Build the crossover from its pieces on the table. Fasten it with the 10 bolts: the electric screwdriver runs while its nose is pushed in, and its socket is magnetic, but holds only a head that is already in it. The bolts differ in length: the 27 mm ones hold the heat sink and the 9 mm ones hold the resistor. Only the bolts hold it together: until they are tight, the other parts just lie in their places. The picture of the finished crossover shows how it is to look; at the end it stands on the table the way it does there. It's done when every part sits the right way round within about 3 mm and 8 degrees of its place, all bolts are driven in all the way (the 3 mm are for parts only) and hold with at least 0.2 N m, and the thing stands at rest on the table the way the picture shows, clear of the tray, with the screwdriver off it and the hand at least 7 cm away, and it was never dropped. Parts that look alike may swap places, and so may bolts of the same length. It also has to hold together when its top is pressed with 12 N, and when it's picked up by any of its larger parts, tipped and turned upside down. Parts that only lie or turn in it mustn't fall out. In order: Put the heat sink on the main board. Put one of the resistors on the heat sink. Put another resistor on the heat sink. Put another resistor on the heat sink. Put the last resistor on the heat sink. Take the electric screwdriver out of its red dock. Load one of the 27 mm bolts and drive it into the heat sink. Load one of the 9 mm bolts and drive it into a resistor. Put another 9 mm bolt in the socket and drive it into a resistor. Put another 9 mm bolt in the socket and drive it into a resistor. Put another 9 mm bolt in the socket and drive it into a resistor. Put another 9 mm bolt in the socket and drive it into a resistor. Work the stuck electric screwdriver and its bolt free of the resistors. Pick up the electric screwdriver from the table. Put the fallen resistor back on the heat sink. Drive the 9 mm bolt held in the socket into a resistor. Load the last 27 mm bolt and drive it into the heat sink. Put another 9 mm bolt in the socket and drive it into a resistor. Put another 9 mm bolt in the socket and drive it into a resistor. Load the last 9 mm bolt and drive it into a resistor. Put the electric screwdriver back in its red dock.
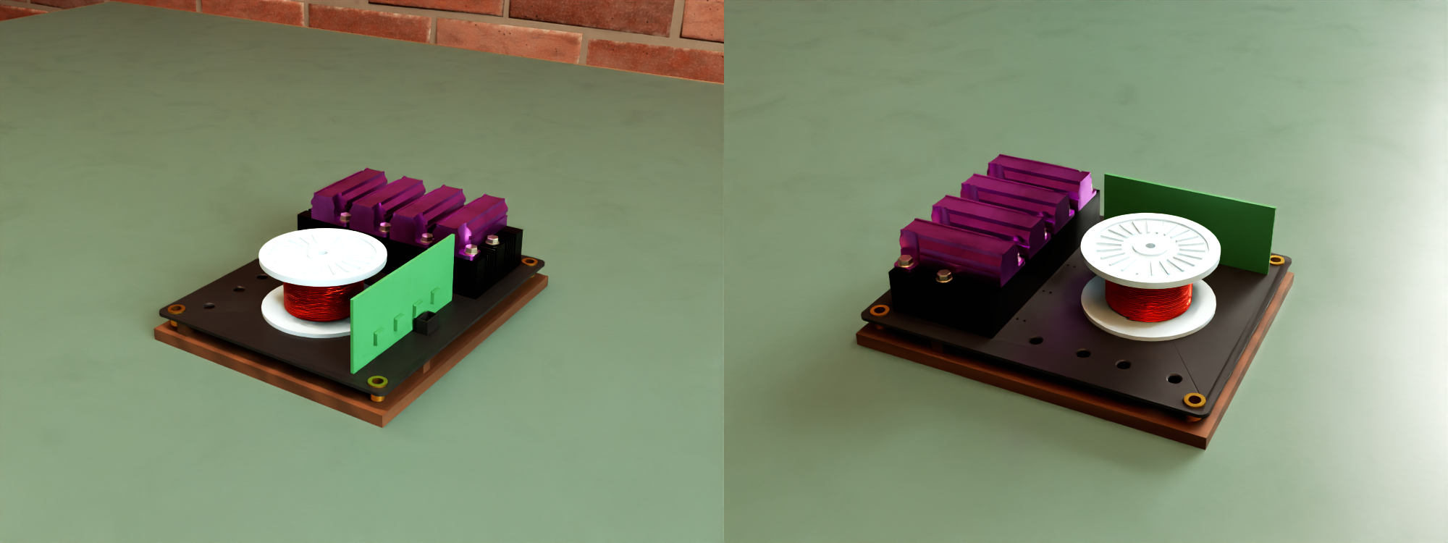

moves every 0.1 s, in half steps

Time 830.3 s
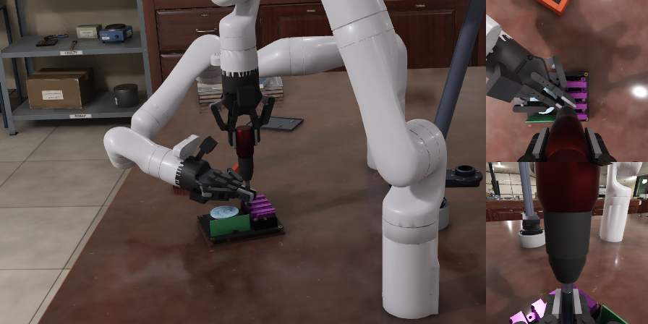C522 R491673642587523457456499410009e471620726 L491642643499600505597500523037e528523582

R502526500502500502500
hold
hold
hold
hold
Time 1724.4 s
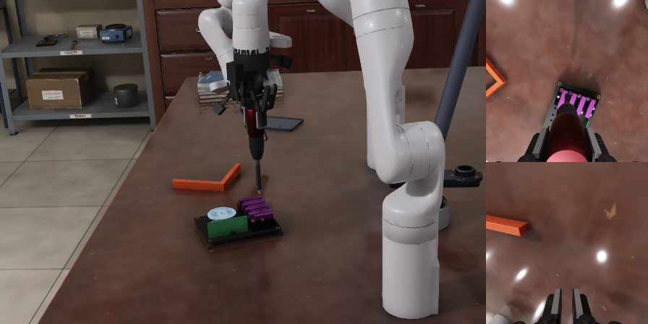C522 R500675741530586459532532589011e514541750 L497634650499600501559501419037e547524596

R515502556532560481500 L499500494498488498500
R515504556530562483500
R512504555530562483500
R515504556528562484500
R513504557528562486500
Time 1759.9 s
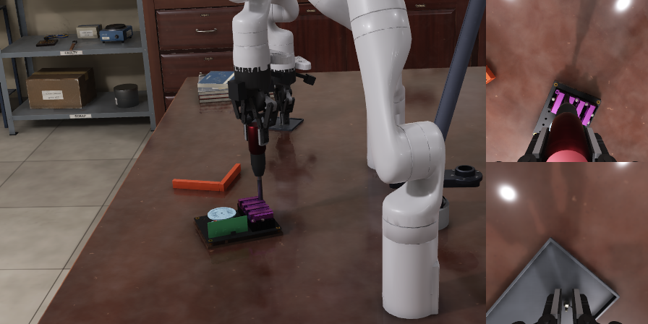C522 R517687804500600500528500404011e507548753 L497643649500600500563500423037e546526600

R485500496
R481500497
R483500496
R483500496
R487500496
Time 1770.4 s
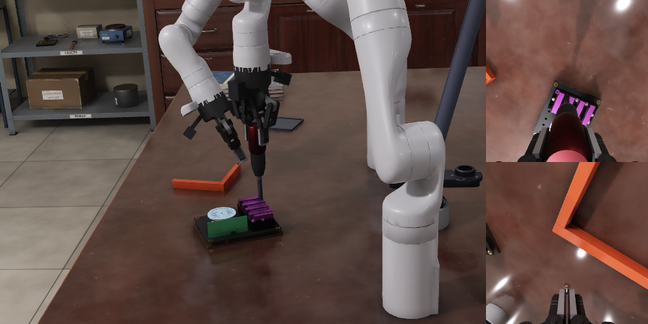C522 R487674700543585471484539591001e503545726 L497643649500600500563500422037e546526600

R480494422461442512500e469530499
R482496422461442510500
R480496422459446512500
R480498420459446512500
R479496418457446513500
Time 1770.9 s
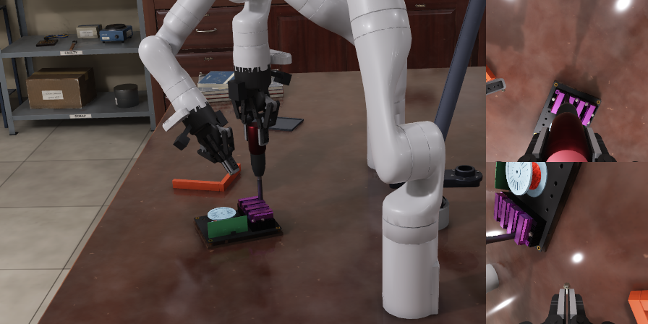C522 R481673679551580467439560552001e494554725 L497643649500600500563500422037e546526600

R481496416455446513500
R481496418456448515500
R481496418454450515500
R482496420454450515500
R482498422454452515500
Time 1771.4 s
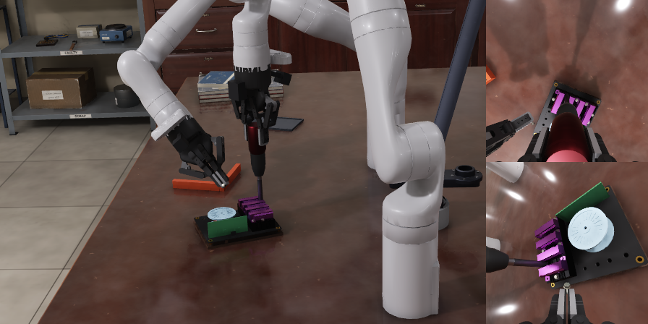C522 R476671658558572462420559491001e485569723 L497643649500600500563500422037e546526600

R489500427458458515500
R497506438466466513500
R503512451475478510500
R509516464483486505500
R511518478
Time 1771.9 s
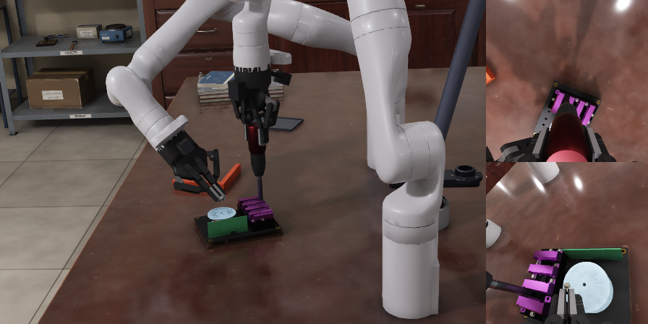C522 R475673644562567459422544456001e479580719 L497643649500600500563500422037e546526600

R510518488498498500500
R505514495
R502510500
hold
hold
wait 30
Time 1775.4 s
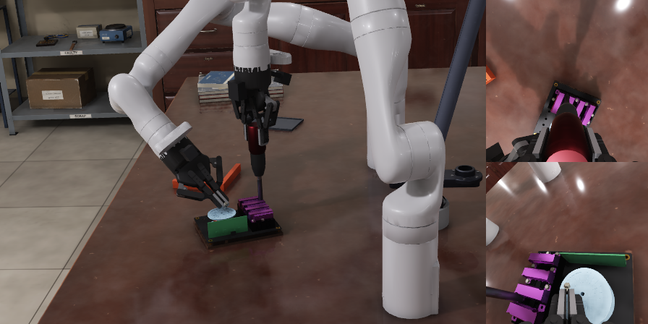C522 R477676641562567459423543453001e478582718 L497643649500600500563500422037e546526600

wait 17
L502516500
L500512498
L500504498
L500494498
L500480500
L500468500
R498500502500500502500 L498444502
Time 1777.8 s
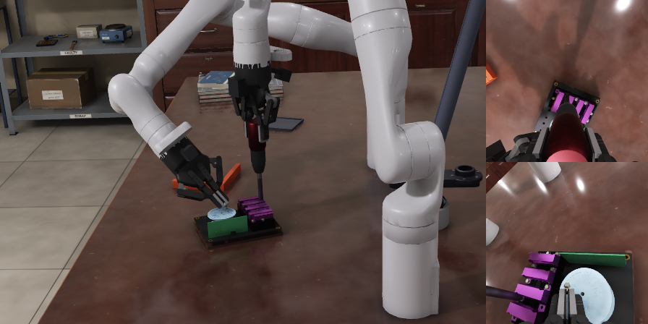C522 R477676641562567459423543453001e478582718 L497641649500600500563500422037e547525598

R496494503 L497434505502500500500
R495486509500502500500 L498430510506500501500
R493478517498504500500 L498426516510500502500
R497480533494508503500 L498434527515500504500
R505486546490512503500 L495448535521500505500
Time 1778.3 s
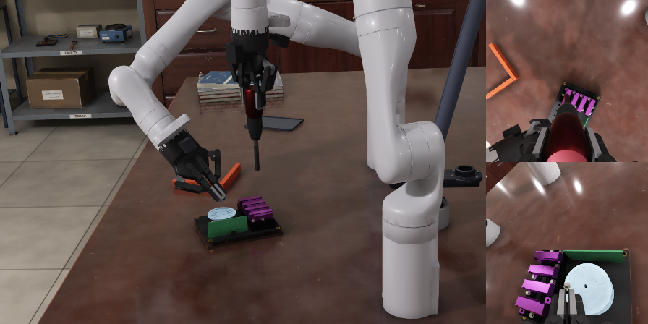C522 R476672645560567456421541454001e480578723 L497623653498600507563507423037e549521590

R514496565486518504500 L492474542523500507500
R522502576483522505500 L490498542526498508500
R529508583481524507500 L492528540521500507500
R535510584479524507500 L493542533519500505500
R535512584479526507500 L492548526513500504500
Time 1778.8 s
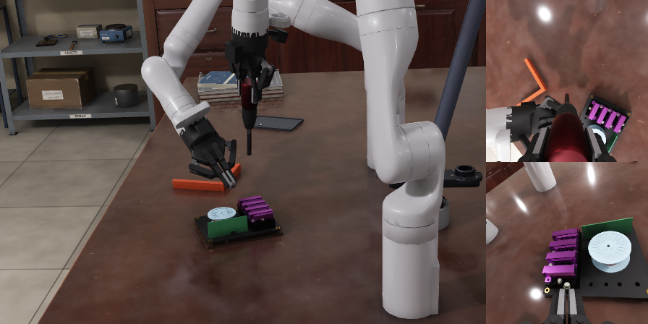C522 R482673664547562437412531464001e489572753 L495624663493596526562525426037e549520587

R535514582481526505500e560508626 L493546517509500503500
R531512570483522505500 L494534513
R525510559484518504500 L497528505
R517506544490512503500 L498516502
R511504531494508501500 L500510500
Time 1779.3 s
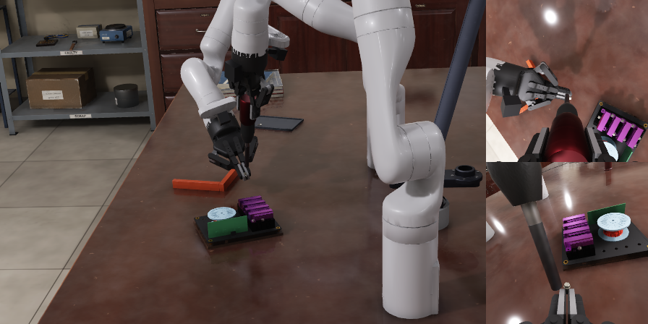C522 R489676680532553421405522477001e503576780 L493633666492595529562528427037e547522590

R506502513496504501500 L500506500
hold
R500498500
hold
hold
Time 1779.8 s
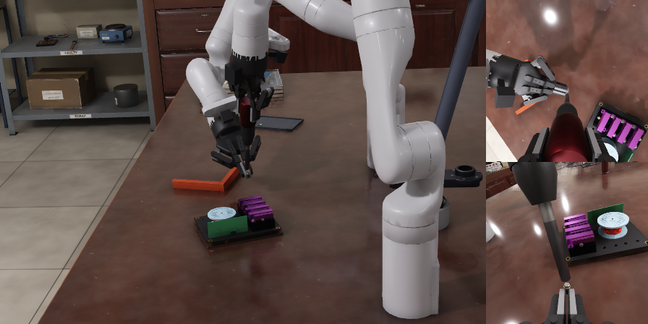C522 R490676682529552419405521479001e505576783 L493634666492595529562528427037e547522591

hold
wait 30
R497496496
R497492494
R497490494
R497492496
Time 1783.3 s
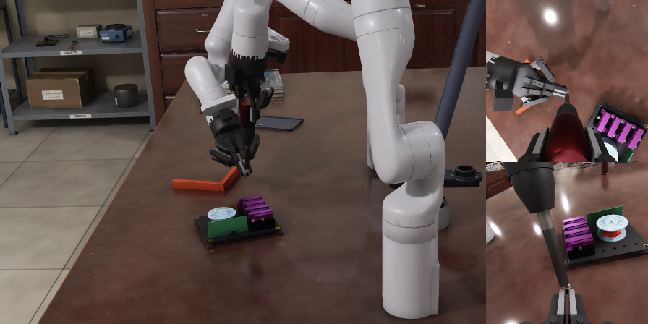C522 R490675682529552420405521479001e505575782 L493634666492595529562528427037e547522591

R499494496
R500494498
R504494497
R506494499 L500500502
R506496499
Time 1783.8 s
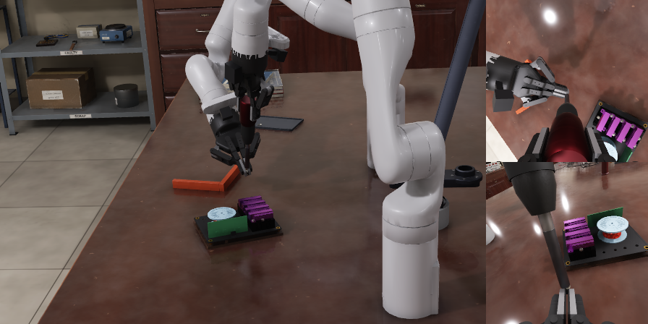C522 R490674681529552420405521479001e505574782 L493633666492595529562528427037e547522591

R504496499 L500502502502502502500
R504496499497496509500 L500504500501514506500
R502494498495494517500 L500502500500528510500
R499494496493492521500 L498502502498536512500
R497496496491492522500 L498502502498538514500
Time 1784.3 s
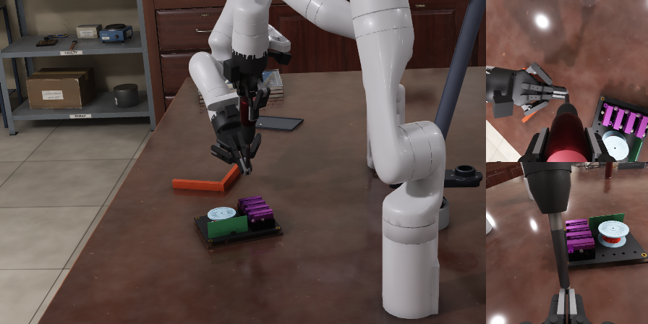C522 R490673681526553419404509475001e507574784 L494633666492595530544530415037e546521589

R499496496493492517500 L498504502498538514500
R499496496494494513500 L500504500498538512500
L500504500496538513500
R500496498496500503500 L500504502496538513500
L500504502498540512500
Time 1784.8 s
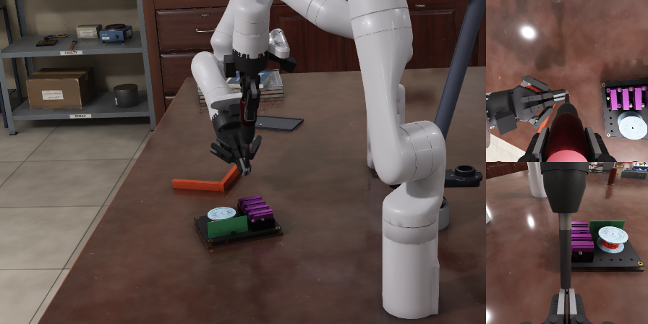C522 R489673681524553419404500472001e509576787 L494633666491595529513530406037e545521588

L500504500498540512500
L502504500498538512500
L502504500496538513500
R502496500 L500506500496538513500
L500506500498538510500
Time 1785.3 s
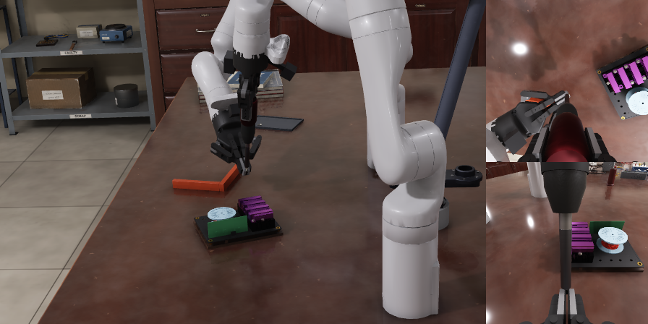C522 R490673681524553418404500472001e509576787 L494633666491595530473527407037e543521586

L500506500498538510500
L500506500496536511500
L500506502497524509500
hold
hold
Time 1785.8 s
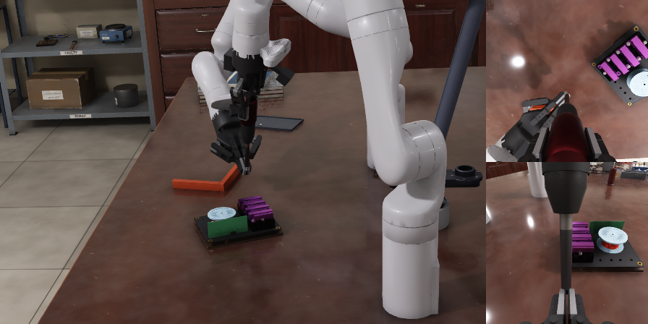C522 R490673681524553418404500472001e509576787 L494633666491595530453523415037e541521585

L500506500
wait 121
R500500500
R500504502
R501508504499500496500
R501512504502502490500
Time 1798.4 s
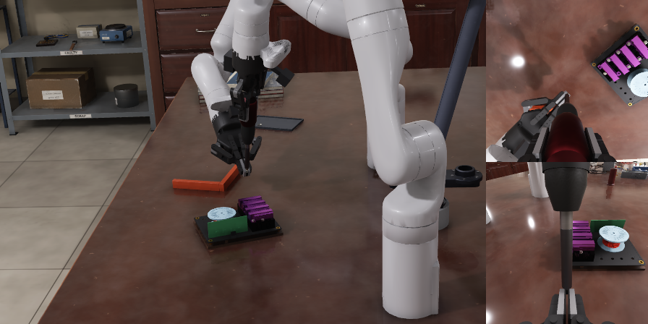C522 R490674681525552418404502472001e509577787 L494634666491595530453523415037e541521586

R501514504507506479500
R501512506511512468500
R501508506510510472500
R500504502504506485500
hold
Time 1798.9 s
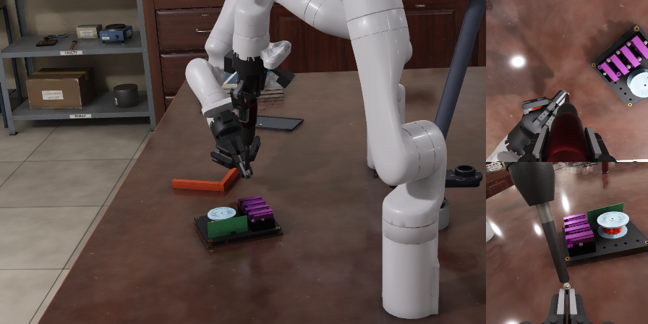C522 R490676682529551419405522479001e505577783 L494634666491595530453522415037e541521586

R500502500500500500500
hold
R500500500
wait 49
R498496498
R498490498
R497488496
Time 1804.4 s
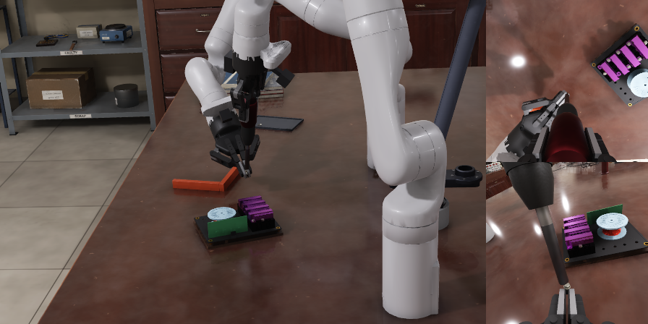C522 R490675682529552420405521479001e505576783 L494634666491595530453523415037e541521586

R499490496
R500492498
R500492498
R502494500
R506496499
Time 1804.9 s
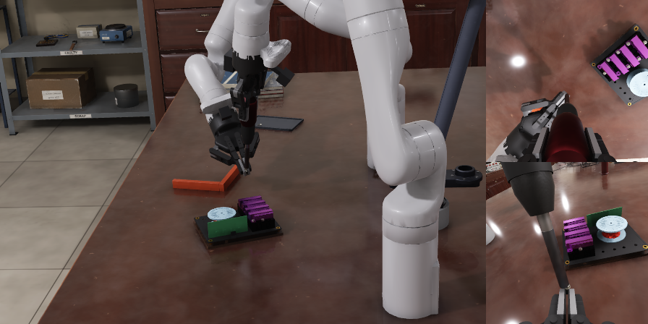C522 R490674682529552420405522479001e505575782 L494634666491595530453523415037e541521586

R506496501
R504496501
R504496499497496509500 L500502500501486496500
R502496498495494517500 L500502500503472491500
R497496496493492521500 L498502500502464490500
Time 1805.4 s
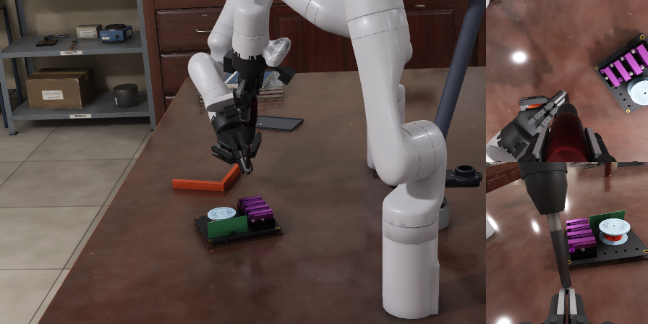C522 R490673682527553420404513476001e507574784 L494634666492595530465526410037e541521586

R497496496493492519500 L498502500502462490500e514502512
R497496496493494517500 L498504500504460489500
R498496498494496515500 L500504500504460489500
L500502500504460489500
R498498500498498502500 L498500502504462489500
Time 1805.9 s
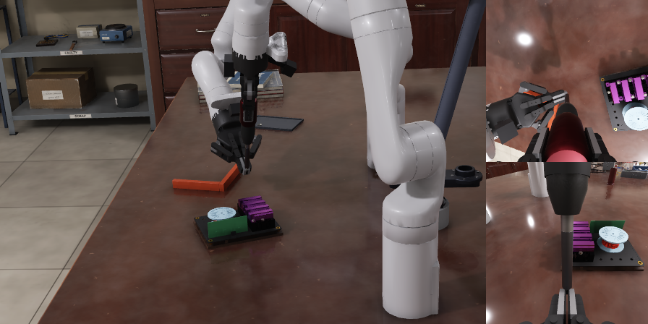C522 R490673682524553419404500472001e509576787 L494634666491595530501530405037e544521588

L500502502502462490500
L498502502502462488500
L500504500504462487500
L500502500504462489500
L502502500504462489500
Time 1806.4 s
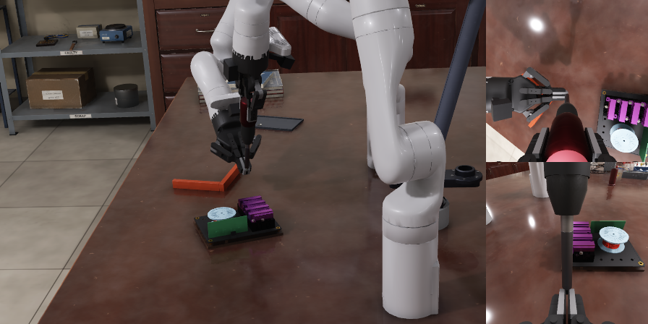C522 R490673682525553419404500471001e509576787 L494634666491595530536531412037e546521589

L500502500504462487500
L500502500504462487500
L500502502502464490500
L502502502501476494500
hold
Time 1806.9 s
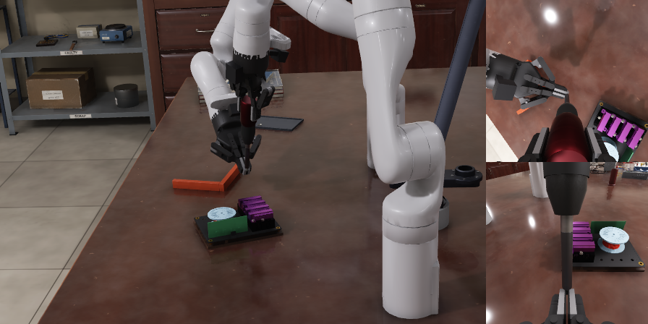C522 R490673682525553419404500471001e509576787 L494634666491595529562528427037e548522590

hold
L500502500500500500500
hold
hold
hold
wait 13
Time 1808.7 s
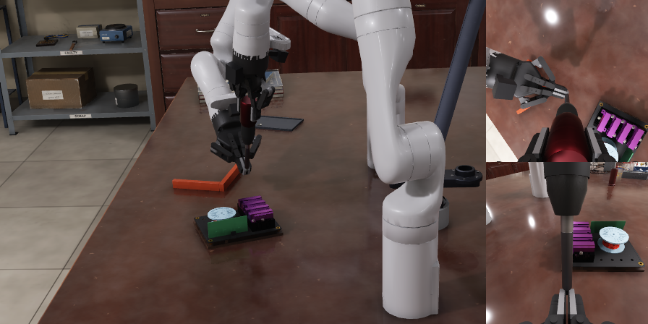C522 R490673681525553419404500471001e509576787 L494634666491595530562529427037e547522590

hold
hold
hold
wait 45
R500498500498502500514
R500498500498502500507
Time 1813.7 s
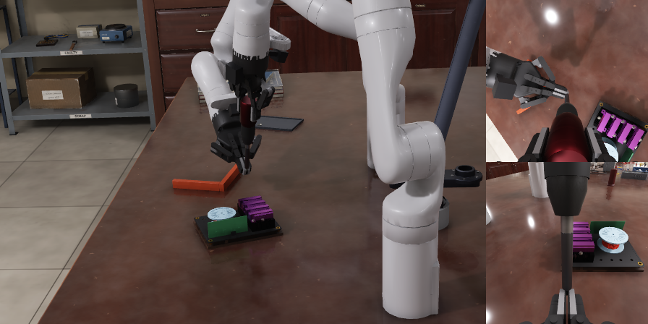C522 R490673681524552418404500472004e509576787 L494634666491595530562529427037e547522590

R500498500500500500500
hold
L498494502502500500500
hold
hold
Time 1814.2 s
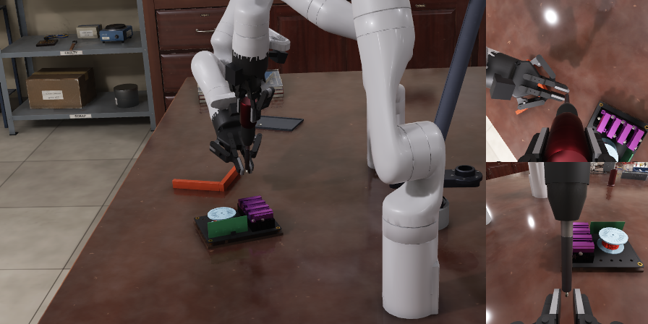C522 R490673681524553418404500472013e509576787 L494634666492595530562528427037e547522591

R499498504 L502492498
R498496510 L501488496
R495492523503504495500 L500484488498500500500
R495492535508510489505e515468494 L499484480496500499500
R498492551515518479500 L494486473491500497500
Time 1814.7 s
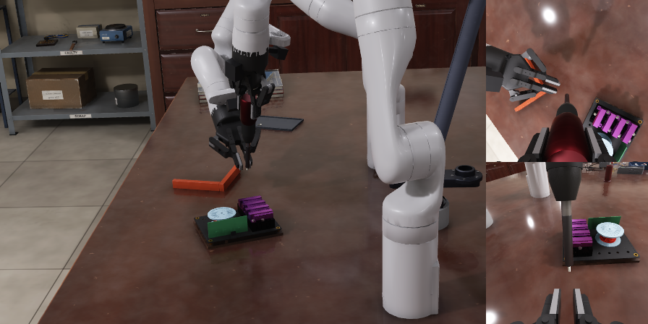C522 R489671687523554419403507476014e512573787 L494631663492596528562526426037e548521589

R501494562520524471500 L489494469487500496500
R505500570527530462500 L486504464483500495500
R507506572530536457500 L482510462481500495500
R507508574532540457500 L482510460479500495500
R507508574532542457500 L482508462479500493500
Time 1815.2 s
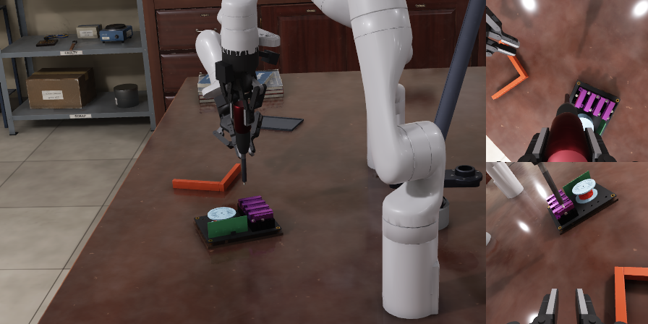C522 R490672706521566428410542513018e518558781 L490633653497599512563511423037e545523593

R505506574532544459500 L485506466481500495500
R508506578530546459500 L485508470483500496500
R510504577530546461500 L491506479490500498500
R510506577531548463500 L494504487493500497500
R509506575531550465500
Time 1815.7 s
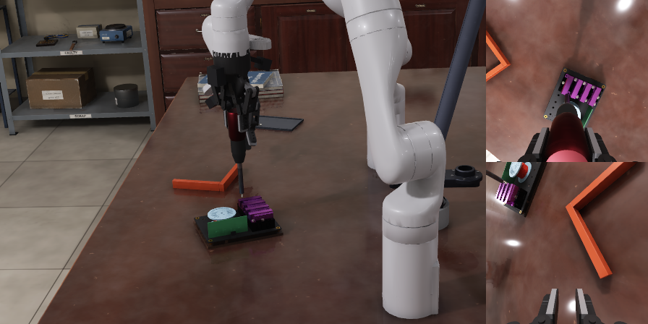C522 R492673726517577439446559560018e522547771 L487635648500600501563501423037e542526598

R510508577529552467500 L500500498498500500500
R509506575530552469500
R508504578530552469500
R506504576528554471500
R504506578526556474500
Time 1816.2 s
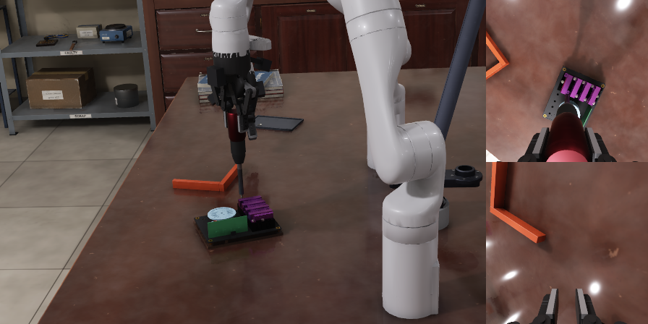C522 R494675746513587452499548588018e523541764 L487635648500600500563500423037e542526598

R506508578527558476500
R507508576527558478500
R508506578527558480500
R506504576525560480500
R506504578526562482500
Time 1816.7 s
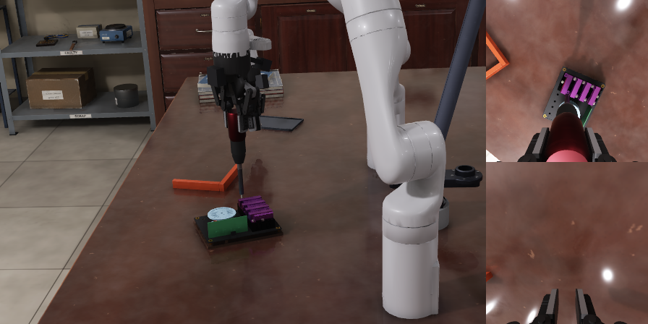C522 R496676766509594467554523581018e522539759 L487635648500600500563500423037e542526598

R508508578524562486500
R508506578524562488500
R506502576523562488500
R506502576523562490500
R510504577521564493500
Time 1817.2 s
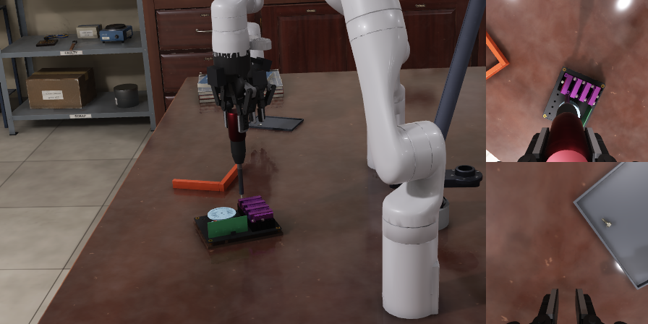C522 R498678787505598483591503540018e520539755 L487635648500600500563500423037e542526598

R509506573522564497500e482508489
R507506576522564499500
R508506568518558499500
R509504557514548500500
R506504542510534500500
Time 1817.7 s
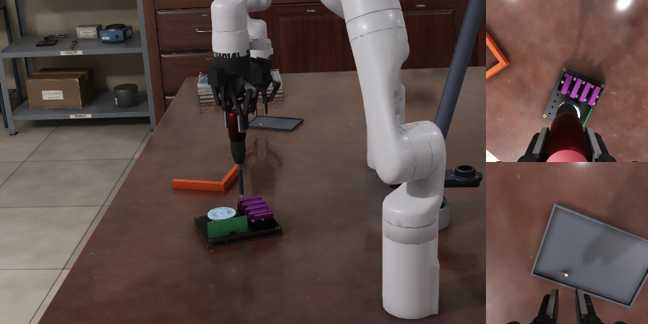C522 R500679804501600497600499490018e515542754 L487635648500600500563501423037e542526598

R502502528508522501500
R500502514504512501500
R501500504
hold
hold
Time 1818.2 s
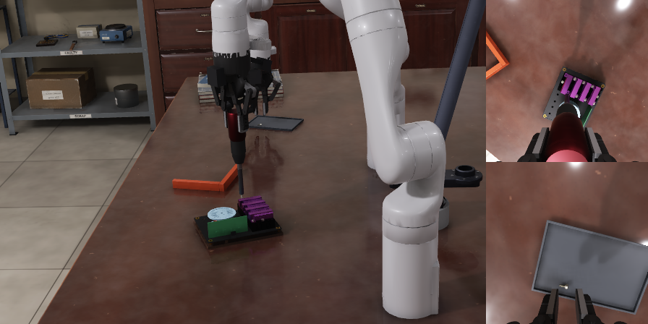C522 R500679807500600499598500483018e515542755 L487635648500600500563500423037e542526598

hold
hold
hold
hold
hold
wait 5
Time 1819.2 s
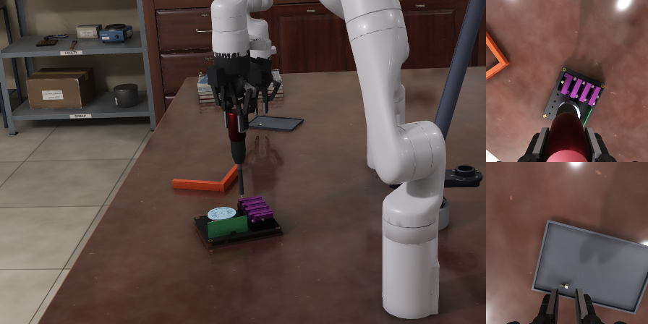C522 R500679807500600499598500483018e515542754 L487635648500600500563500423037e542526598

hold
hold
hold
hold
hold
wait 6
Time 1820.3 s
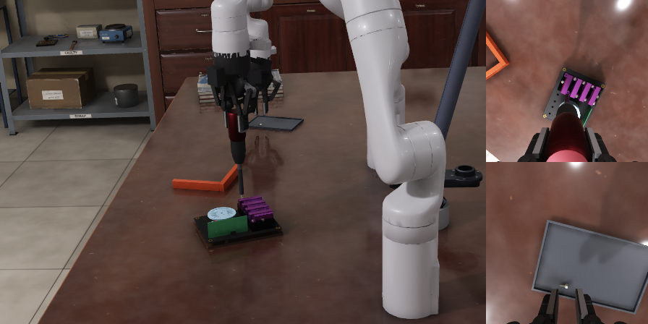C522 R500679807500600499598500483018e515542754 L487635648500600500563500423037e542526598

hold
hold
hold
hold
hold
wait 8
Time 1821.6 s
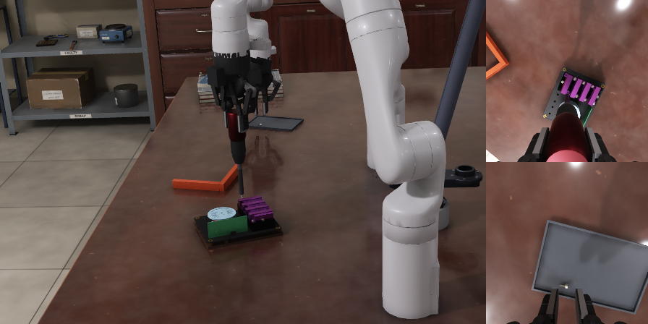C522 R500679807500600499598500483018e515542754 L487635648500600500563500423037e542526598

hold
hold
hold
hold
hold
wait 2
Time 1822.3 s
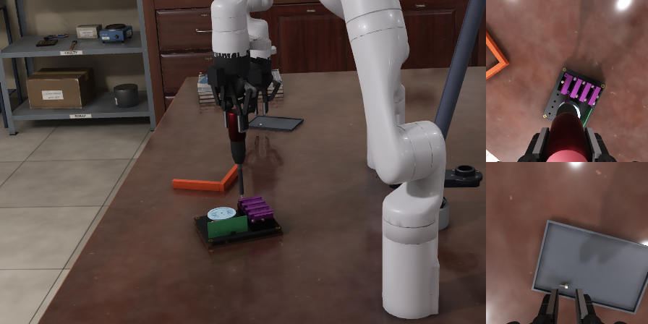C522 R500679807500600499598500483018e515542754 L487635648500600500563500423037e542526598

hold
hold
hold
hold
hold
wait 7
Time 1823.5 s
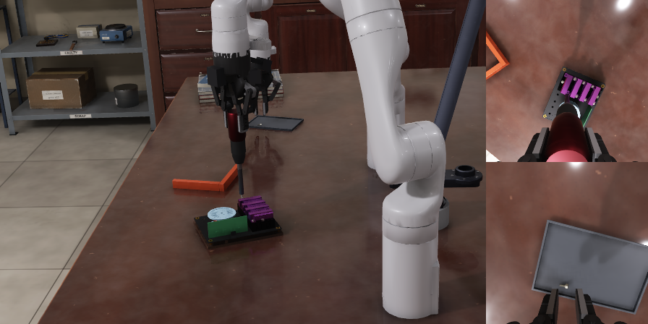C522 R500679807500600499598500483018e515542754 L487635648500600500563500423037e542526598

hold
hold
hold
hold
hold
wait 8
